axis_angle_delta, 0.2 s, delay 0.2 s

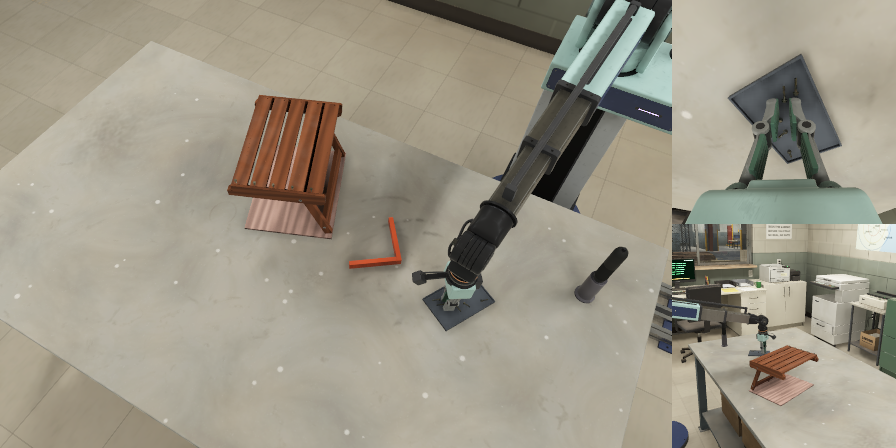R 771 -98 23, 2 -3 -100, -83 -55 0, 12. Base. Camera 1379 -60 1177, -48 -27 -83, -50 87 0

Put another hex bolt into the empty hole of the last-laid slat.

position: -0.1 0.0 -0.5; rotation: 0.00 0.01 1.00 0.6
base: 0.0 0.0 0.0
